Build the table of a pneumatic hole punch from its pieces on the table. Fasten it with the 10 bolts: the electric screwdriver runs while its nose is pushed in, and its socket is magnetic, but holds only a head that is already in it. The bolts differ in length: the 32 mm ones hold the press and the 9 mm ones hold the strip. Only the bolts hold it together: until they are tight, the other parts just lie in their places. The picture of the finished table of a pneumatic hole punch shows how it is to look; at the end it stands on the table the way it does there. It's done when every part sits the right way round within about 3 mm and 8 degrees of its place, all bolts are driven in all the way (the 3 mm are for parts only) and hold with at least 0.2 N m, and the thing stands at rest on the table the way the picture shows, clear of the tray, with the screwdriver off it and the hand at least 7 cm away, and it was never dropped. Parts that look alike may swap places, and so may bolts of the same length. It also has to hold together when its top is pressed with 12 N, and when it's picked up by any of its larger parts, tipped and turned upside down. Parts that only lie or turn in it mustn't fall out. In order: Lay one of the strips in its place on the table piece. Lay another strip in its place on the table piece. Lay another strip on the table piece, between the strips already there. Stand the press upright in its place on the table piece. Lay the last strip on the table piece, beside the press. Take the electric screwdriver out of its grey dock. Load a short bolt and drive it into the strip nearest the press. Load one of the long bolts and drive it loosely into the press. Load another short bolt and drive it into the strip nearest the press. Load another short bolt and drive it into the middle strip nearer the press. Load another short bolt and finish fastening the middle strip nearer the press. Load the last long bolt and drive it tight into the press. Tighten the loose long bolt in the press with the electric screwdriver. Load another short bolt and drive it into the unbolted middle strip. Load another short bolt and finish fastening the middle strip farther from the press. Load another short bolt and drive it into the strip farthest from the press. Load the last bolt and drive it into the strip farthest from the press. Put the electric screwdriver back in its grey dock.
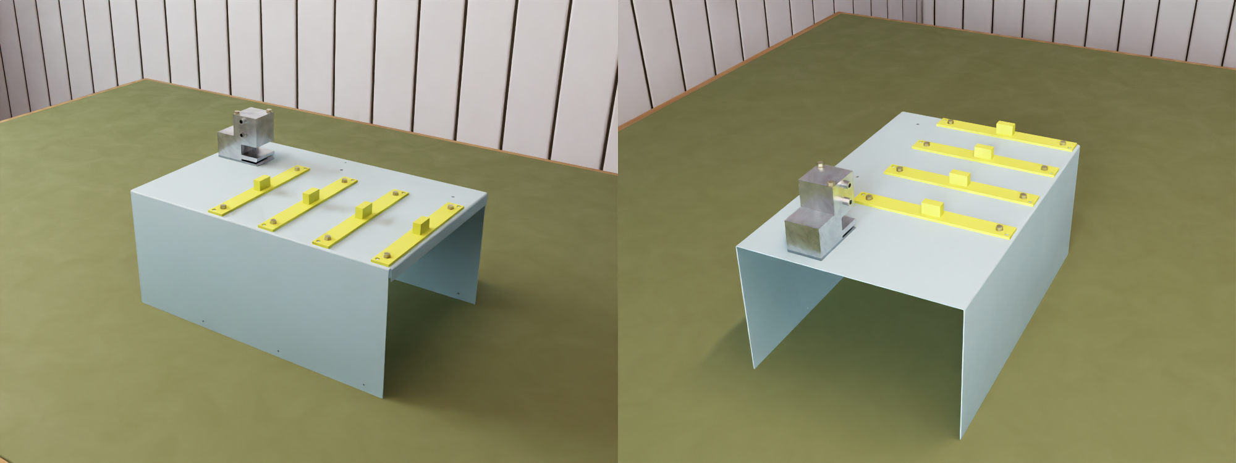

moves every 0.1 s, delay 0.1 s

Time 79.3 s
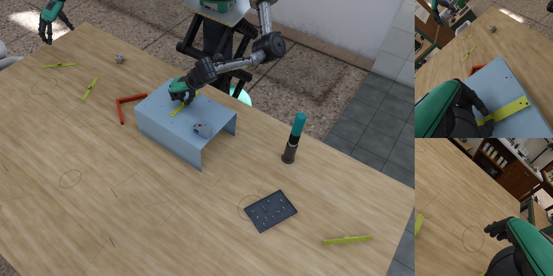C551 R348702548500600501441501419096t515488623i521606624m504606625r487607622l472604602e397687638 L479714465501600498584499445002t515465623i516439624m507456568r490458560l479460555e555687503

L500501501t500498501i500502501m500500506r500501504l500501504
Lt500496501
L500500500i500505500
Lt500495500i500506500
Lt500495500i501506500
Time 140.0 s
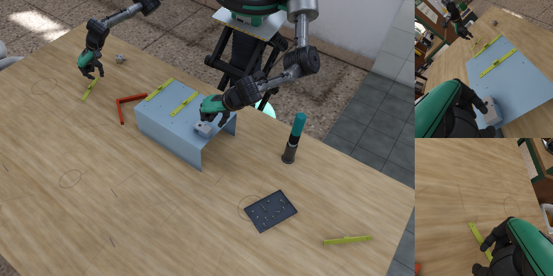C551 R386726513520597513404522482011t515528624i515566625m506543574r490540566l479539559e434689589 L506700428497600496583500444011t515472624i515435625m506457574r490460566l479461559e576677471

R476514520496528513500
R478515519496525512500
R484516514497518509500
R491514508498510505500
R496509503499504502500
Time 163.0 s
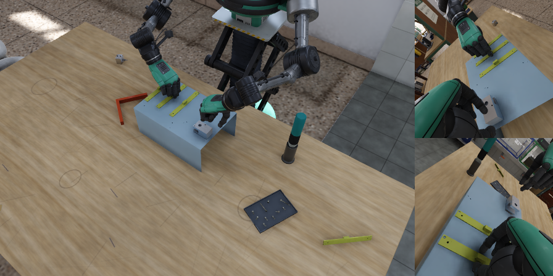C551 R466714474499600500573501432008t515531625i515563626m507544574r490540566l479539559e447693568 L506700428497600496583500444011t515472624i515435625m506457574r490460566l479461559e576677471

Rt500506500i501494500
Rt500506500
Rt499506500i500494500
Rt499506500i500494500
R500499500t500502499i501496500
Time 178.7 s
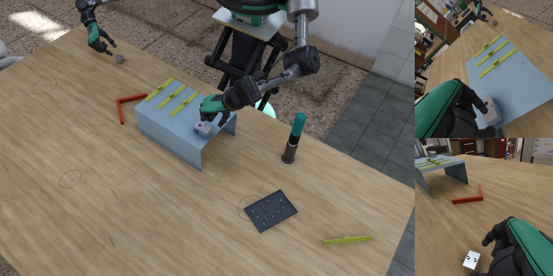C551 R389736569564577492488499401029t514517625i515577625m506543574r490540566l479539560e436689626 L506700428497600496583500444011t515472624i515435625m506457574r490460566l479461559e576677471

R500501500
hold
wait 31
R501501500
R504506498500501500500
R507512496500503500500
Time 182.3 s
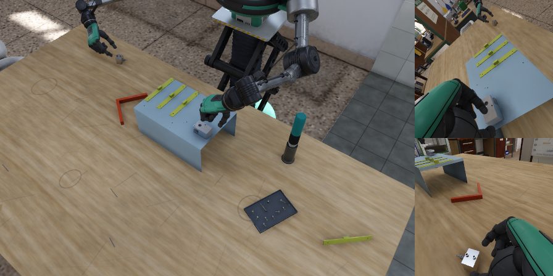C551 R389737569564577492488500401029t514517625i515577625m506543574r490540566l479539560e436689625 L506700428497600496583500444011t515472624i515435625m506457574r490460566l479461559e576677471

R510517495500504500500
R512518496500504500500
R511515497499503500500
R508510498
R504504499
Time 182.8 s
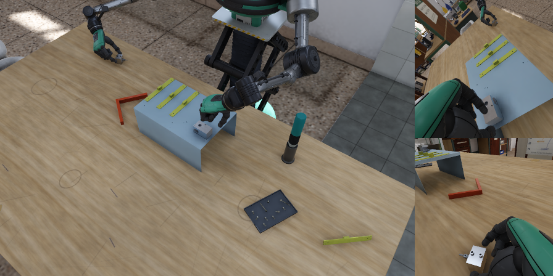C551 R394745566563577488482499402029t514517625i515577625m506543574r490540566l479539560e441694627 L506700428497600496583500444011t515472624i515435625m506457574r490460566l479461559e576677471

hold
hold
Rt501505500i500497500
Rt501506500i500495500
Rt500506500i500495500
Rt500505500i500495500
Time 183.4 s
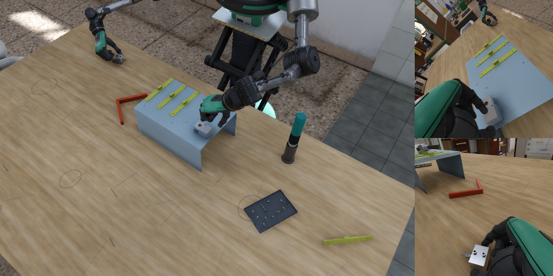C551 R395746566563577487482499402023t515521625i515574625m506543574r490540566l479539560e442694628 L506700428497600496583500444011t515472624i515435625m506457574r490460566l479461559e576677471

Rt500505500i500495500
Rt500500499i500495500
Rt500499500i500495500
Rt500503499i500498499
Rt501510498i501492498m500500499r500500498l500500499
Rt501517496i502487496m500500497r500500497l501500497
Rt501518495i502483495
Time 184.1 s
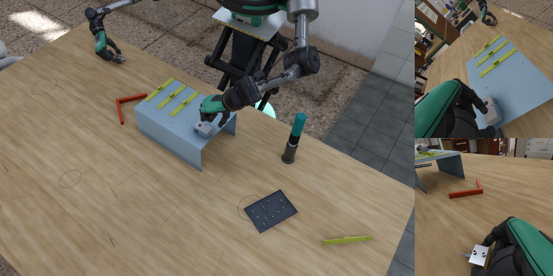C551 R395746566563577488482499402017t515524624i515568625m506543574r490541566l478539560e442694628 L506700428497600496583500444011t515472624i515435625m506457574r490460566l479461559e576677471

Rt501517496m500500497r500500497l501501497
Rm500500497r500500497l501501497
Rm500500497
Rt502516496m500500497r500500497l500500498
Rm500500497l500500498
Rm500500497r500501497l500500498
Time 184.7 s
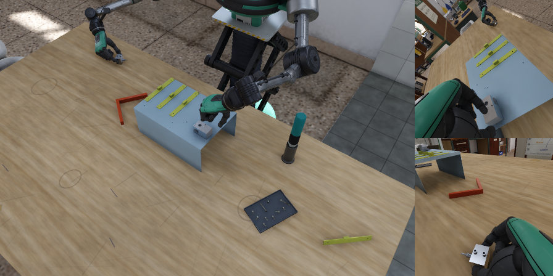C551 R395746566563577488482499402015t515526624i515568625m506543568r490540560l479540554e442694628 L506700428497600496583500444011t515472624i515435625m506457574r490460566l479461559e576677471

Rm500500497r500501497l500501498
Rm500500497
Rm500501498r500501498l500501499
R500498500l500501499
R500493500m500501499r500501499
R500484500r500501499
R500475501
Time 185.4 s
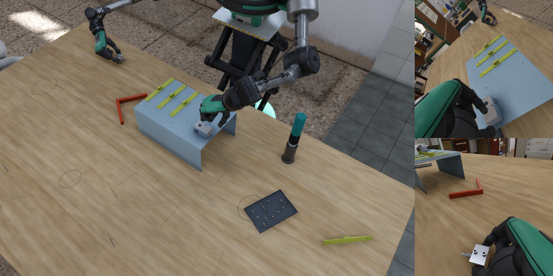C551 R395746566563577488482499402015t515526624i515568625m506544563r490542556l478541551e442694628 L506700428497600496583500444011t515472624i515435625m506457574r490460566l479461559e576677471

R499470501
R500470500
R500473499
R500479499
R500486500
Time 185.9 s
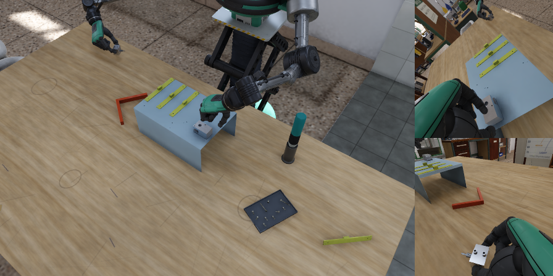C551 R395732566563577488482499402015t515526624i515568625m506545563r490543556l478542551e442691632 L506700428497600496583500444011t515472624i515435625m506457574r490460566l479461559e576677471

Re498495504
hold
R500499500t501516496
hold
hold
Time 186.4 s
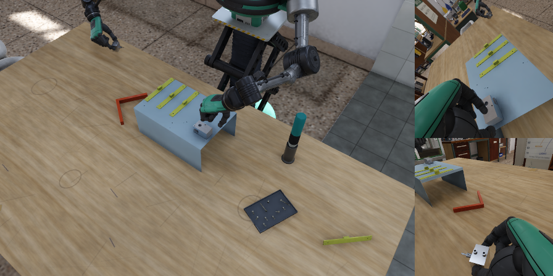C551 R395728566563577488482499402015t515526624i515568625m506545563r490543556l478542551e441689634 L506700428497600496583500444011t515472624i515435625m506457574r490460566l479461559e576677471

B500501500
B500508500
B500520500
B500533500
B501544501
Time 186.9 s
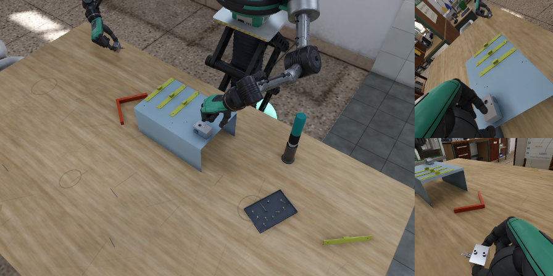C551 R397729565564576487482499402015t514526624i515568625m506545563r490543556l478542551e444689632 L507700427497600495582500443011t515472624i515435625m506457574r490460566l479461559e579677469

B501553501
B501558500
B500559500
B500556500
R500500501 B500551500
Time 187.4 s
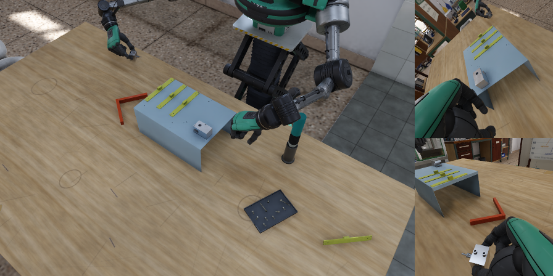C551 R417728549563577488482499402015t514526624i515568625m506545563r490543556l478542551e465689615 L528700411497600496583500444011t515472624i515435625m506457574r490460566l479461559e601677453

B501542500
B501531501
B500517501
hold
hold
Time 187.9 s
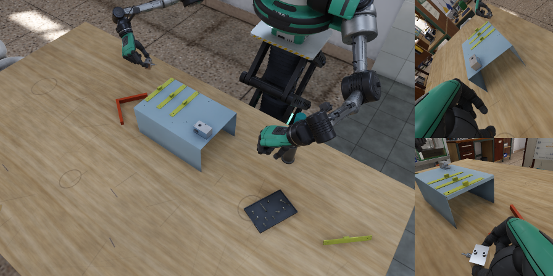C551 R435728535563577488482499402015t514526624i515568625m506545563r490543556l478542551e480690604 L546701397496600496583501444011t515472624i515435625m506457574r490460566l479461559e616677441

hold
hold
hold
hold
hold
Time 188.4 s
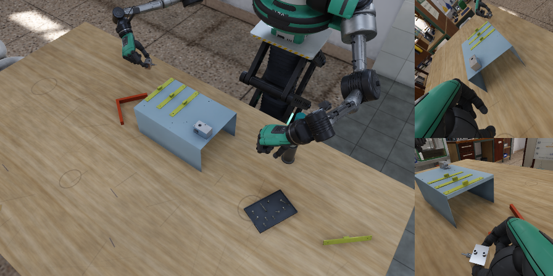C551 R434728536563577488482499402015t514526624i515568625m506545563r490543556l478542551e481690604 L546700398497600496583500444011t515472624i515435625m506457574r490460566l479461559e616677441

hold
hold
hold
hold
hold
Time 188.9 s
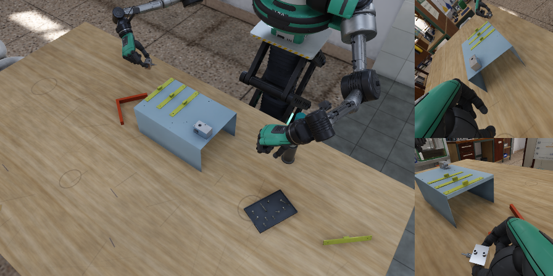C551 R434728536563577488482499402015t514526624i515568625m506545563r490543556l478542551e481690604 L546700398497600496583500444011t515472624i515435625m506457574r490460566l479461559e616677441

hold
hold
hold
hold
hold
Rt502517496
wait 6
R502498498500499501500
R505494492500498502500
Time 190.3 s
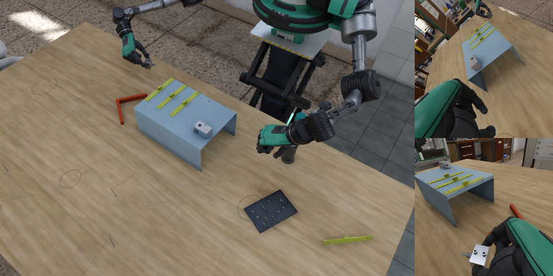C551 R434728536563577488482499402015t515526624i515568625m506545563r490543556l478542551e481690604 L546700398497600496583500444011t515472624i515435625m506457574r490460566l479461559e616677441

R510489484501497504500
R515482474501495507500
R519477470501493509500
R520475469501492510500
R520477471500493509500
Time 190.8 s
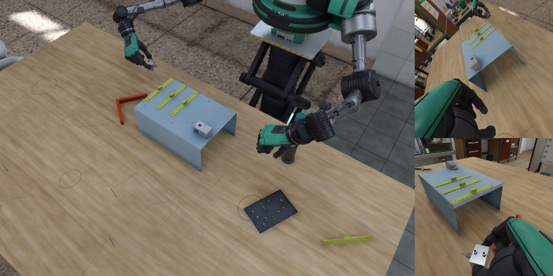C551 R440722526556582493490499401015t515526624i515568625m506545563r490543556l478542551e480689603 L546700398497600496583500444011t515472624i515435625m506457574r490460566l479461559e616677441

R518479472499494509500
R519480471499493510500
R522478466498491512500
R524477463498490513500
R523480463497490514500
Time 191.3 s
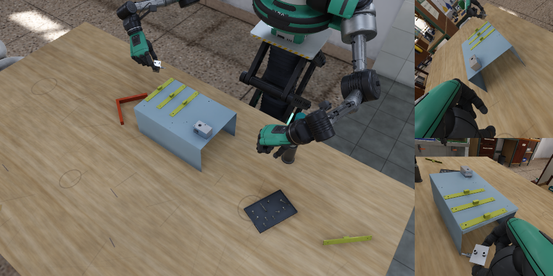C551 R448712512543590500502499400015t515526624i515568625m506545563r490543556l478542551e476687599 L546700398497600496583500444011t515472624i515435625m506457574r490460566l479461559e616677441

R521483466496491513500i503484496
R519486470496492512500
R520487471495492512500
R524487467494490515500
R529488463493489517500
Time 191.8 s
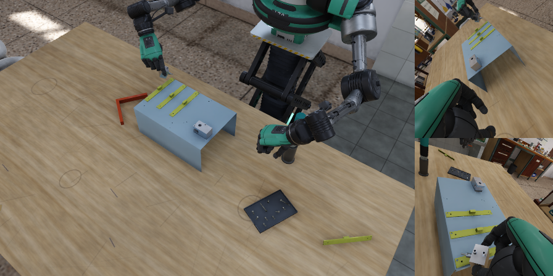C551 R459703493518598500521497402015t515526624i516568625m506545563r490543556l478542551e472687589 L546700398497600496583500444011t515472624i515435625m506457574r490460566l479461559e616677441

R530489460492488518500
R528490462492489517500
R522491467492490515500
R518494469492491513500
R520496466491490515500
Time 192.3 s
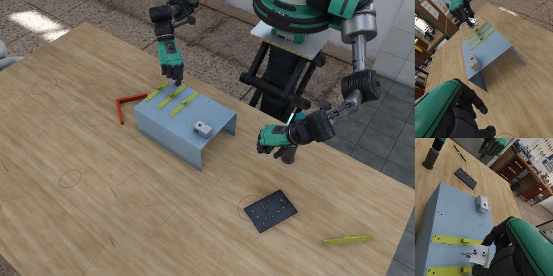C551 R471698473489599489541495409015t515527624i516568625m506545563r490543556l478542551e471688575 L546700398497600496583500444011t515472624i515435625m506457574r490460566l479461559e616677441

R523496463490488517500
R526494462488487518500t502516495
R524494465488488517500
R521494471489490514500
R518495473490490513500
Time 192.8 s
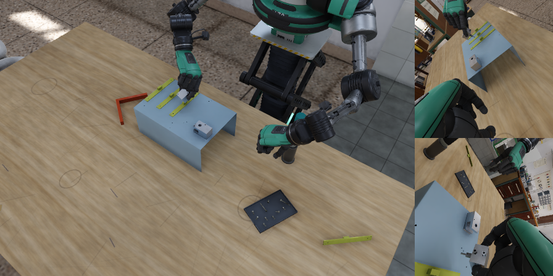C551 R482695453465588468561495421015t515527624i516568625m506545563r490543556l478542551e473690562 L546700398497600496583500444011t515472624i515435625m506457574r490460566l479461559e616677441

R520498472489489515500
R522501470488488515500
R520505472489489513500t502516496
R514508479492492510500
R508511488495495506500
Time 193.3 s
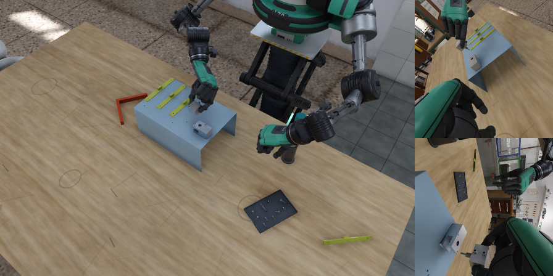C551 R492694438453570446575500434015t515527624i516568625m506545563r490543556l478542551e477691553 L546700398497600496583500444011t515472624i515435625m506457574r490460566l479461559e616677441

R503511495497498503500
R501506498
hold
hold
R500500501
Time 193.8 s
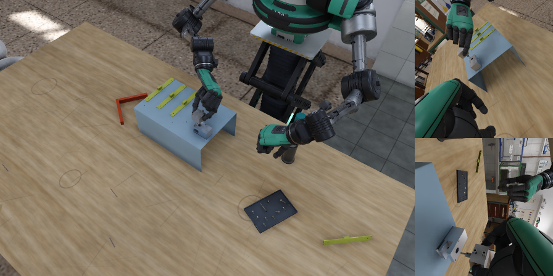C551 R494698434451564441578501438015t516526624i516568625m506545563r490543556l478542551e479693553 L546700398497600496583500444011t515472624i515435625m506457574r490460566l479461559e616677441

R500500501
hold
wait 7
R501502501499500500500
R502504502498500499500
R502505503497500499500
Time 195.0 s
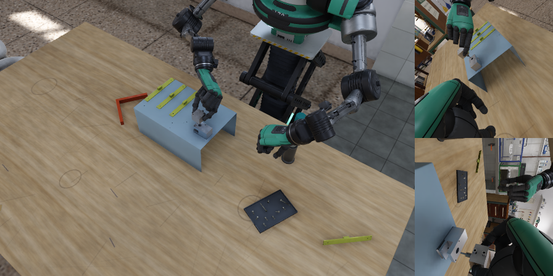C551 R494698434451564440578501437015t516526624i516568625m506545563r490543556l478542551e479693553 L546700398497600496583500444011t515472624i515435625m506457574r490460566l479461559e616677441

R501504503
R501505501
R501505500
R501505500
R500504500
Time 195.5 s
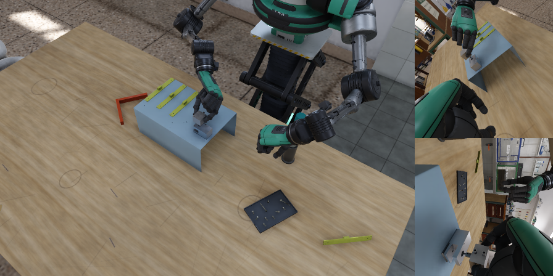C551 R494701434452563439578499437015t516526624i516568625m506545563r490543556l478542551e479695556 L546700398497600496583500444011t515472624i515435625m506457574r490460566l479461559e616677441

R500504500
R500503501
R500502501
R500502501
R500503500
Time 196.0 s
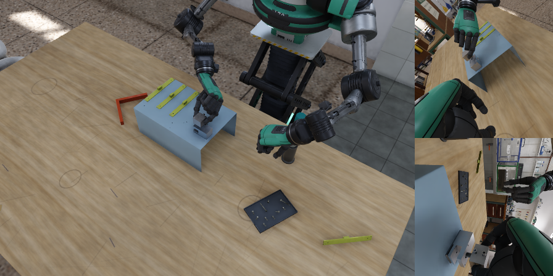C551 R495703434452563439578498438015t516526624i516568625m506545563r490543556l478542551e480696556 L546700398497600496583500444011t515472624i515435625m506457574r490460566l479461559e616677441

R500499500
hold
hold
hold
hold
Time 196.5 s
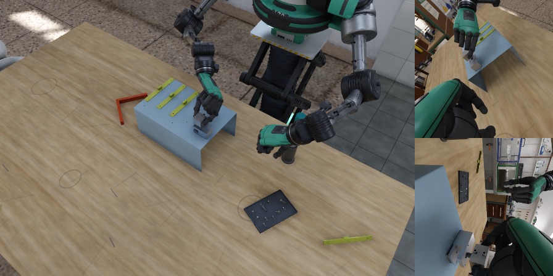C551 R494703434452563439578498437015t515526624i516568625m506545563r490543556l478542551e480696556 L546700398497600496583500444011t515472624i515435625m506457574r490460566l479461559e616677441

hold
hold
hold
R500500501
R501500502
